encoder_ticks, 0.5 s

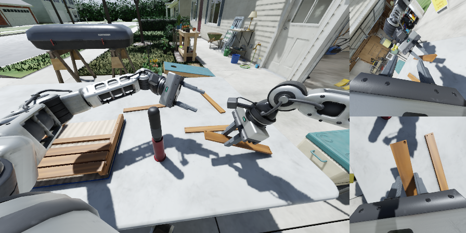R joints 94 31 -97 99 -78 64 -48, 443 -24 97, 1 38 -93, 92 37 16, 32. L joints 63 56 -63 96 -31 57 -139, 457 103 214, -1 -98 -18, -45 17 -88, 52. Torso joints 306. Base. Head 24 40. Camera 118 35 429, 70 31 -64, 41 -91 0
3118,2405,945,3177,1157,2775,1497,32,2768,2687,1334,3143,1700,2697,468,52,306,0,0,2048,2321,2503

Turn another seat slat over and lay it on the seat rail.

3048,2513,1066,3214,1258,2687,1272,22,2680,2695,1392,3172,1808,2665,413,52,306,0,0,2048,2321,2504
